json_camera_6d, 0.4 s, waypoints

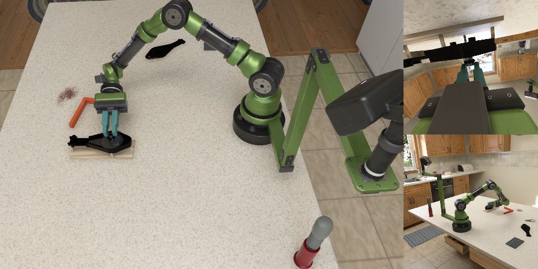R -277 -11 1060, 7 90 -42, 100 -5 5, 16. Camera 891, 0 -64 -77
{"arm": {"position": [-0.277, -0.011, 1.060], "rotation": [-0.022, 0.425, 0.905, 0.997, -0.053, 0.049], "gripper": 0.016}}

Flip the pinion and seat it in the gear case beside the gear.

{"arm": {"position": [-0.277, -0.011, 1.060], "rotation": [-0.021, 0.425, 0.905, 0.997, -0.053, 0.049], "gripper": 0.031}}
